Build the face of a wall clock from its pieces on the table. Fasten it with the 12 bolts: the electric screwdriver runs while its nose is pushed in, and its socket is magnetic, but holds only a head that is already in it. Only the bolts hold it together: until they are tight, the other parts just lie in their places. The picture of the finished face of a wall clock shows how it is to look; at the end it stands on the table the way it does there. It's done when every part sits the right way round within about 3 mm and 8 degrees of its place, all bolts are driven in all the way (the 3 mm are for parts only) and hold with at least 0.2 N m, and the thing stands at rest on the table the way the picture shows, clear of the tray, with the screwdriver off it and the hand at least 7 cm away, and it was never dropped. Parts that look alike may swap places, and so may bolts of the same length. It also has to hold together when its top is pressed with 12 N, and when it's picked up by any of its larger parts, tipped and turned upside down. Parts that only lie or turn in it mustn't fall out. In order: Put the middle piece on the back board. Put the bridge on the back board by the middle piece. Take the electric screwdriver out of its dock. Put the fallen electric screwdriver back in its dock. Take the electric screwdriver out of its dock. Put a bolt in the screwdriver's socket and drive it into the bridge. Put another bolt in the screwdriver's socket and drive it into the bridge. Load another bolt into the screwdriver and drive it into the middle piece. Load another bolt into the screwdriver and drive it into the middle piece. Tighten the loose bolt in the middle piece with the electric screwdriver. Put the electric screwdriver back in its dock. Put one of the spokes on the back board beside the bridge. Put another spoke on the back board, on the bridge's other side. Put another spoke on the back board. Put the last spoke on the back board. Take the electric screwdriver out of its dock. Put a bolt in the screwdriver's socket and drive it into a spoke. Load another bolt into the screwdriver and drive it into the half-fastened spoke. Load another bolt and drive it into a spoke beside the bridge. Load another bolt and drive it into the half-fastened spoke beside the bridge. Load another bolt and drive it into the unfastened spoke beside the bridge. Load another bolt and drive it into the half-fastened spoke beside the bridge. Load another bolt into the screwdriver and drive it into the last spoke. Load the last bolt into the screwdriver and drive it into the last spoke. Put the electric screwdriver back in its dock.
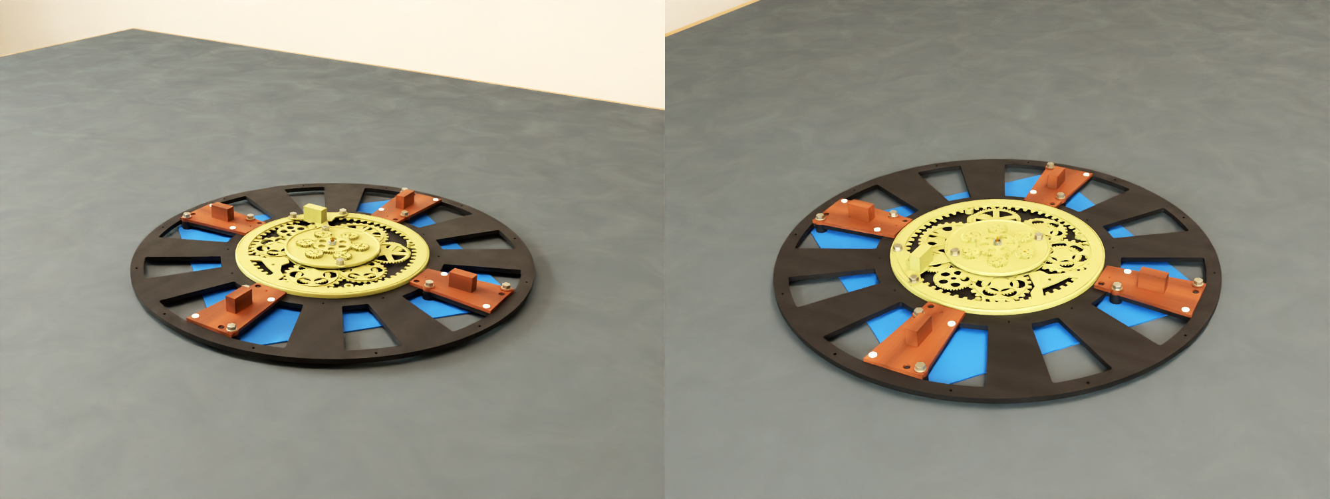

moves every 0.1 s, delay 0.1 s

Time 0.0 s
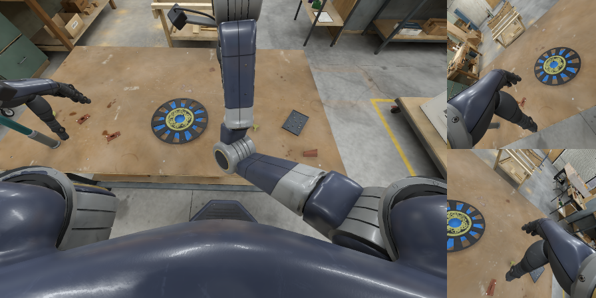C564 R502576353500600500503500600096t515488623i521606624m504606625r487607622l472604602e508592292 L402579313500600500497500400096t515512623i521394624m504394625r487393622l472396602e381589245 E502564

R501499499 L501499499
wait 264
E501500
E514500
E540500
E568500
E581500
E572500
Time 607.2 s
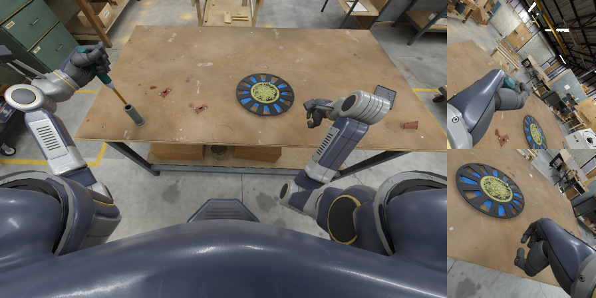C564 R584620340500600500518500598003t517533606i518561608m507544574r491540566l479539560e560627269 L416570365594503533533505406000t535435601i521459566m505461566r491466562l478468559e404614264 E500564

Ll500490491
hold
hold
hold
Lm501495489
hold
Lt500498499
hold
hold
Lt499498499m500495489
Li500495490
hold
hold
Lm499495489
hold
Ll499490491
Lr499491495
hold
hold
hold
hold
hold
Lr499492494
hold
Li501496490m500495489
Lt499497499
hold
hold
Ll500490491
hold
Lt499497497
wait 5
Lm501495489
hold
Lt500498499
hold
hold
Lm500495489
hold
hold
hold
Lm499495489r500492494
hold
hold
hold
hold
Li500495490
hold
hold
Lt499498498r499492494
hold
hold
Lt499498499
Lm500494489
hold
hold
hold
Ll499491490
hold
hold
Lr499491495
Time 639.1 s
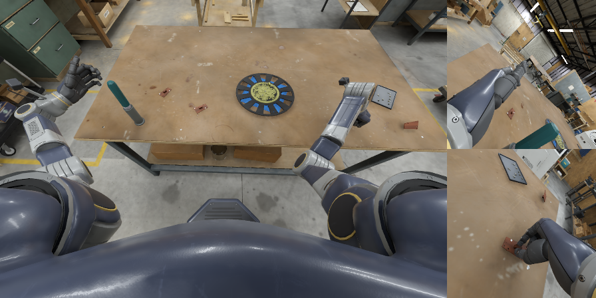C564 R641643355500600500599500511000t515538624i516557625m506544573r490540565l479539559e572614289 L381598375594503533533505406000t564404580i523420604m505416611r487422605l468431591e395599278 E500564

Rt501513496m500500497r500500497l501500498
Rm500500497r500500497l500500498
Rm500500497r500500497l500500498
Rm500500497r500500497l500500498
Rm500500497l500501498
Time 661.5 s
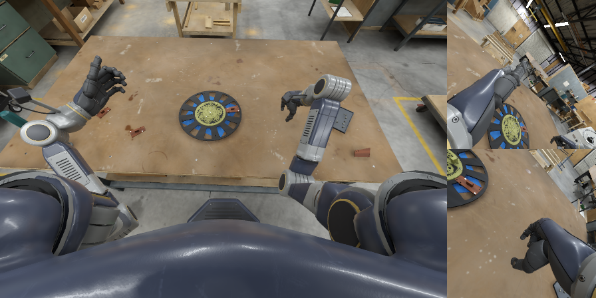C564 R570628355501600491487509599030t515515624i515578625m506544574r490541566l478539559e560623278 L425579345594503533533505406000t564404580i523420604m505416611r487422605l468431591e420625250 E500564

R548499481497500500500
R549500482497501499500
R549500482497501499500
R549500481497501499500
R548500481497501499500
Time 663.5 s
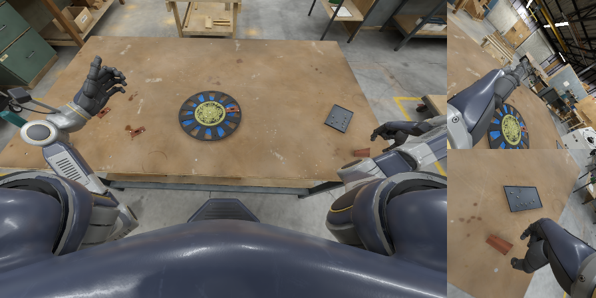C564 R657632321502597474491526596030t515515624i515578625m506544574r490541566l478539559e599605279 L425579345594503533533505406000t564404580i523420604m505416611r487422605l468431591e420625250 E500564

hold
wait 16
R499500499
R498504499
R495509499500501500500
R492515498
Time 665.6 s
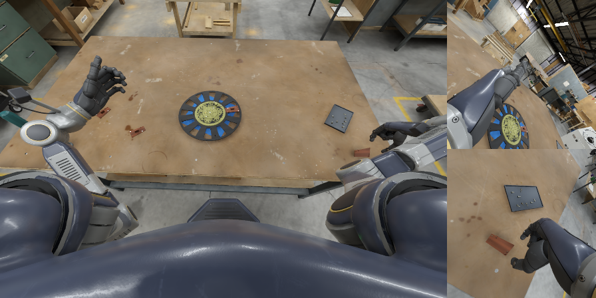C564 R656635321502597474491526596030t515515624i515578625m506544574r490541566l478539559e598606278 L425579345594503533533505406000t564404580i523420604m505416611r487422605l468431591e420625250 E500564

R492518497
R495516497
R498511498
R499506499
R499504499t500502500i500498500
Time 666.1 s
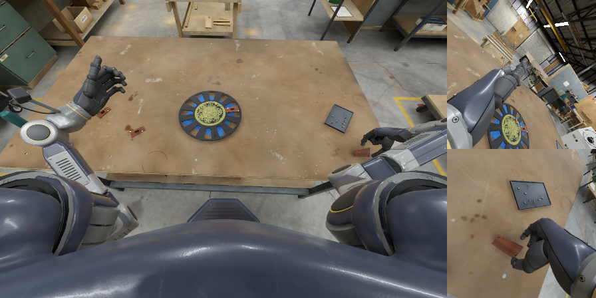C564 R654642320502597474492526596030t515515624i515578625m506544574r490541566l478540559e594610277 L425579345594503533533505406000t564404580i523420604m505416611r487422605l468431591e420625250 E500564

Rt500507500i501494500r500500499
R500500498t500511499i501490499m500500497r500500497l500500497
R500500497t501515498i502486498l501500497
R500500496t501509498i501491498m500500497r500500497
R500500496t501510498i501490498m500500497r500500497l501501498
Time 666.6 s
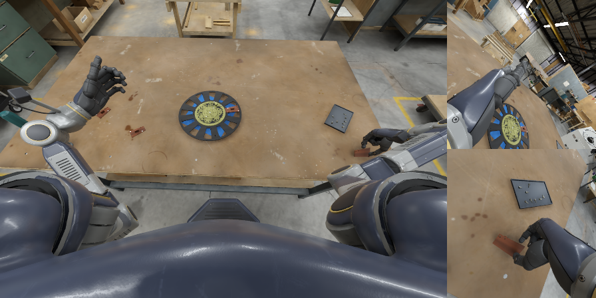C564 R654643320502597474492526596011t516529623i516565624m507544571r490541563l479540557e594610276 L425579345594503533533505406000t564404580i523420604m505416611r487422605l468431591e420625250 E500564

R500499496t500504500i500496500m500500497l500500498
R500499496t500506499i500494499m500500497r500500497l500500498
R500499496t500502500i500498500m500500497l500500498
R500499496t500506499i500494499m500500497r500501497l500501498
R500499496t500506499i500494499m500500497l500501498
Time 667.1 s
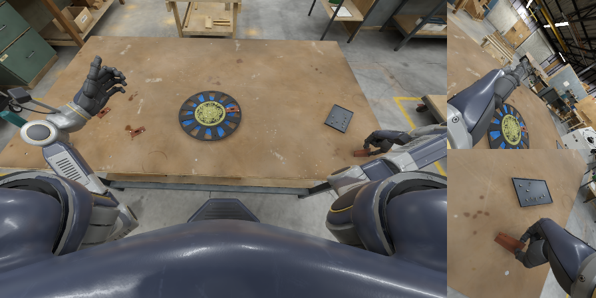C564 R654643318502597474492526596000t516537622i517558623m507544566r490541559l479540553e594611276 L425579345594503533533505406000t564404580i523420604m505416611r487422605l468431591e420625250 E500564

Rt500506499i501494499m500501498r500501498
R499499498503500500500t500506499i501494499m500501498r500501498l500501499
R500499496509500501500i501494498
R500498493514500501500t500507498i501493497r500501499l500501499
R500498491516500501500i501492497
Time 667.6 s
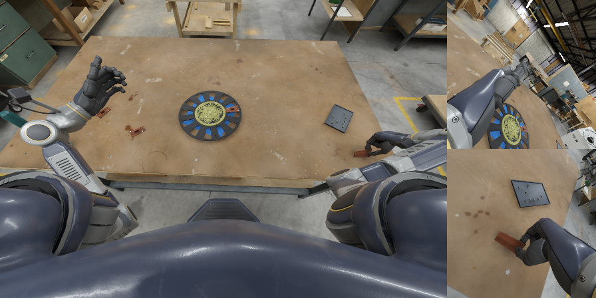C564 R654642317502599483491517598000t516540622i517554623m507545563r490542556l479542551e593612274 L425579345594503533533505406000t564404580i523420604m505416611r487422605l468431591e420625250 E500564

R501499490516500502500
R501500490516500502500i501493498
R501501490516500501500
R501502490515500501500t500507498
R501503491513500501500i501492497
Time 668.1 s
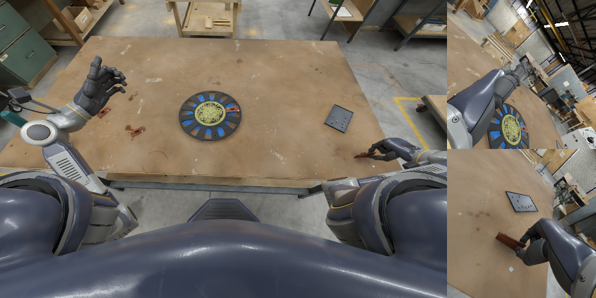C564 R654642313500599513491487599000t516541622i517554623m507545562r490543556l478542551e590616270 L425579345594503533533505406000t564404580i523420604m505416611r487422605l468431591e420625250 E500564

R501503492510500501500
R501504492507500501500t500505499i501494498
R500504494t500503499i500497499
R500503495499500501500t500502499i500498499
R500502496496500500500t500501499i500499500
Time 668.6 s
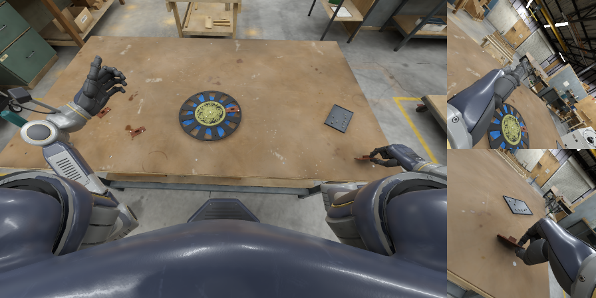C564 R655643310498597525492475596000t516539623i517554623m507545562r490543556l478542551e589618267 L425579346594503533533505406000t564404580i523420604m505416611r487422605l468431591e420625250 E500564

R500501496493500499500t500501499i500501500
R500501495490500499500t500500499i500502500
R500501495489500499500i500500499
R500501495489500499500t501500500i500500499
R500501495489500499500t500493500i499505500m500500502r500499502l500499501
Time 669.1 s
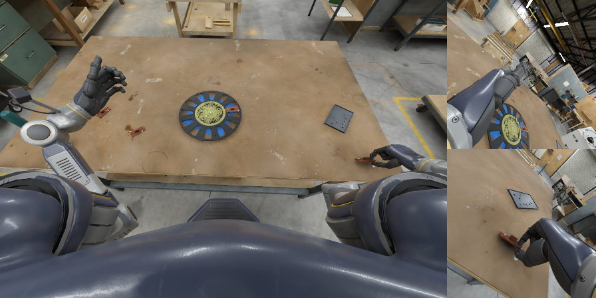C564 R655643307500599511491489599000t516537623i516559624m507545562r490543556l478542551e590617267 L425579345594503533533505406000t564404580i523420604m505416611r487422605l468431591e420625250 E500564

R500501496492500500500t500480501i500517501m500499505r500499504l500498504
R501501497495500500500t500474500i500523500m500499504l501497504
Rt500481500i500517500m500499507r500499506l500499505
Rt499494500i499505500m499500506
R499499499t499501501i499498501m499500506r500499505l500500503
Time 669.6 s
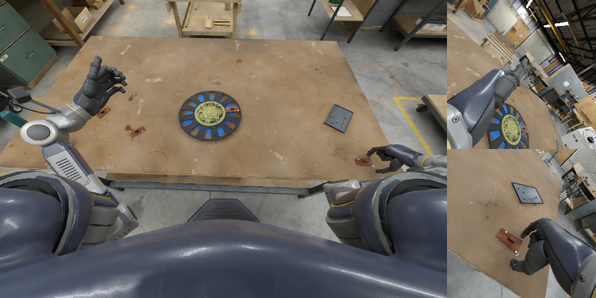C564 R655643306500600500491500600037t515511624i515583625m506543571r490541563l478540557e591616268 L425579345594503533533505406000t564404580i523420604m505416611r487422605l468431591e420625250 E500564

Ri500497501l501499503
hold
Rt500501500l500500501
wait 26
R499496499
R499492500t500503500i500496500
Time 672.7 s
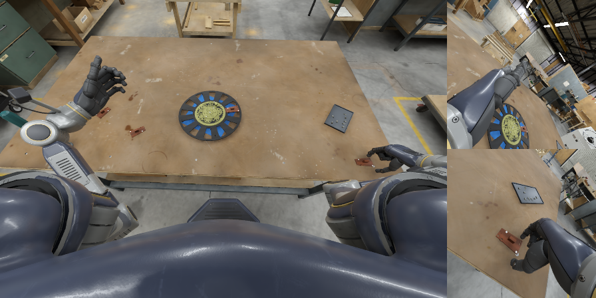C564 R655643306500600500491500600033t515513624i515580626m506543574r490540566l479539559e591617268 L425579345594503533533505406000t564404580i523420604m505416611r487422605l468431591e420625250 E500564

R499488500500503500500t500511500i500488500
R498485500500506500500t500511500i500488500
R498488500500513500500t500503500i500495499
R498493500500521500500t501515497i502484496m500500498r500500498l500500499
R497496500500525500500t503528491i504472490m500500497r500500497l501500497
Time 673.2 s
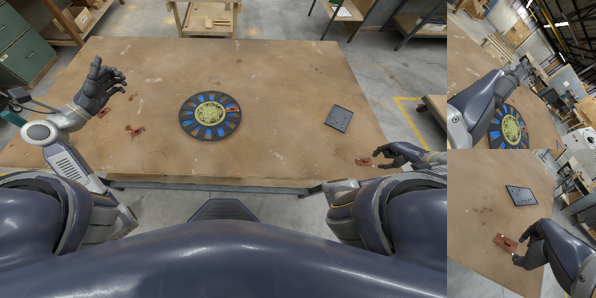C564 R654638306500600500502500600018t515523624i515569626m506543574r490540566l479539559e589617269 L425579345594503533533505406000t564404580i523420604m505416611r487422605l468431591e420625250 E500564

R497497501500526500500t503531488i504471487m500500497
R497497501500526500500t499490503i498513504m500500502r500500502l500500502
R496497501500526500500m500500502r500500502l500500502
R496497501500526500500m500500503
R497497501500525500500r500500501l500500501
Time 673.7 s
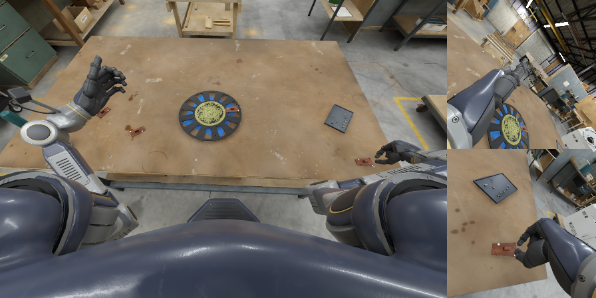C564 R653636307500600500549500587005t515532623i517562624m506543573r490540565l479539559e579622268 L425579345594503533533505406000t564404580i523420604m505416611r487422605l468431591e420625250 E500564

R497497501500525500500
R497497501500526500500
R496497501500526500500
R497497501500525500500
R497497501500525500500
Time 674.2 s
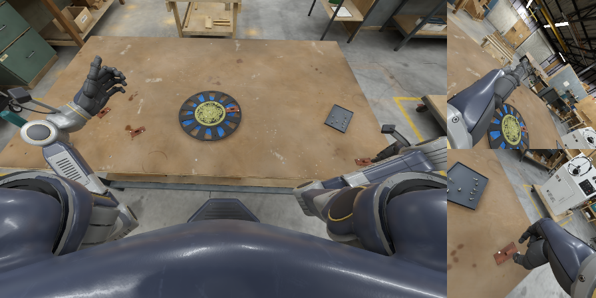C564 R651635308500600500584500554013t515526624i516567625m506543575r490540566l479539560e571625268 L425579345594503533533505406000t564404580i523420604m505416611r487422605l468431591e420625250 E500564

R497497501500526500500
R497497501500525500500
R497497501500523500500
R498497501500517500500
R499498501499511500500
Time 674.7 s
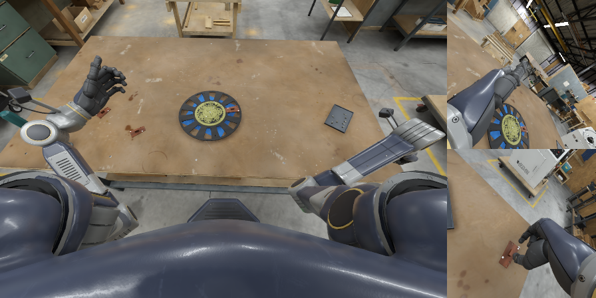C564 R650633309500600501600500507013t515526624i516567625m506543575r490540566l479539560e568624272 L425579345594503533533505406000t564404580i523420604m505416611r487422605l468431591e420625250 E500564

hold
R499500499500501500500
hold
hold
hold
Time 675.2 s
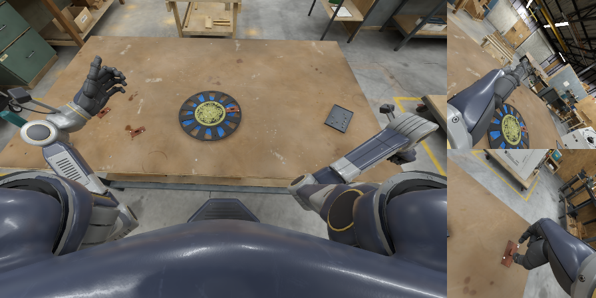C564 R649633309500600500600500500013t515526624i516567625m506543575r490540566l479539560e568624273 L425579345594503533533505406000t564404580i523420604m505416611r487422605l468431591e420625250 E500564

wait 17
R500503498
R500507498
R499513497
R499519496
R500518497
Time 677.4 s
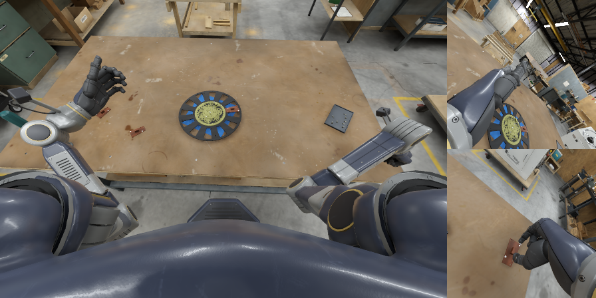C564 R649637308500600500600500500013t515526624i516567625m506543575r490540566l479539560e567625271 L425579345594503533533505406000t564404580i523420604m505416611r487422605l468431591e420625250 E500564

R500514498
R499509498
R499505499
hold
hold
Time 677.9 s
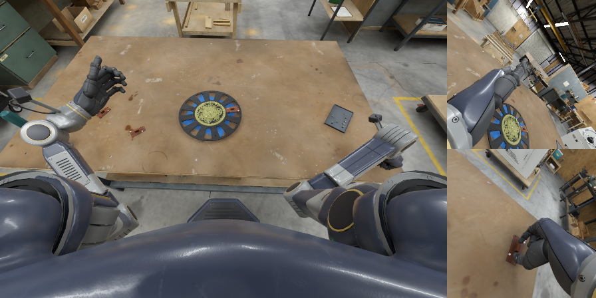C564 R649643308500600500600500500013t515526624i516567625m506543575r490540566l479539560e564627268 L425579345594503533533505406000t564404580i523420604m505416611r487422605l468431591e420625250 E500564

Rt500504500i500497500
Rt500505500i500495500
Rt500505500i500495500
Rt500504500i500495500
Rt500504500i500495500
Rt500503499i500496499m500500499l500500499
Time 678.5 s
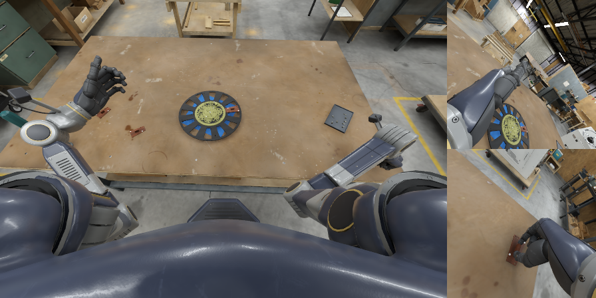C564 R649643308500600500600500500006t515531625i516562626m506543575r490540566l479539560e564627268 L425579345594503533533505406000t564404580i523420604m505416611r487422605l468431591e420625250 E500564

Rt500508497i501492497m500500497r500500498l500500498
Rt501513496i502487495r500500497l501500497
Ri502489496m500500497
Rt501513496i502488496m500500497r500500497l501500497
Rm500500497r500500497
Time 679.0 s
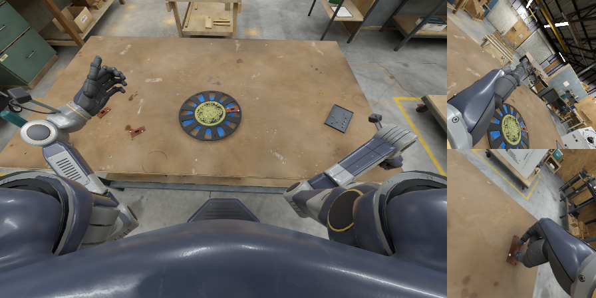C564 R649643308500600500600500500004t515532624i516560625m506544572r491540564l479539557e564627268 L425579345594503533533505406000t564404580i523420604m505416611r487422605l468431591e420625250 E500564

Rm500500497l500500498
Rm500500497r499500497l500500498
Rm500500497l500500498
Rm500500497r500501497l500501498
Rt502513496m500500497
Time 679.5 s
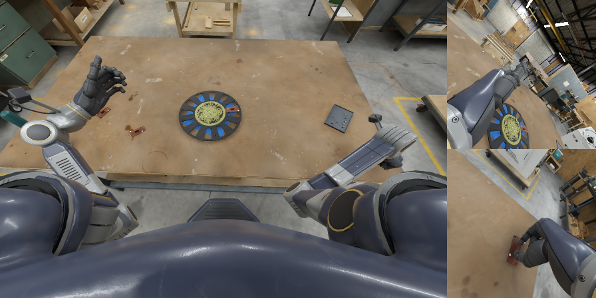C564 R649643308500600500600500500004t515532624i516560625m506544567r490540559l479539553e564627268 L425579345594503533533505406000t564404580i523420604m505416611r487422605l468431591e420625250 E500564

Rm500500497l500501499
Rm500501498r499501499l500501499
hold
R500499499r500501499l500501499
R500498499r500501499
R500495499
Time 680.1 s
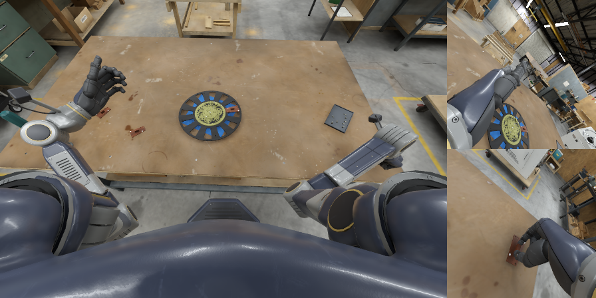C564 R649643307500600500600500500005t515532624i516560625m506545563r490541557l478541551e564627268 L425579345594503533533505406000t564404580i523420604m505416611r487422605l468431591e420625250 E500564

R500488499r500502499
R498481501
R492476505500497500500
R483476511500493500500
R471485519500489500500
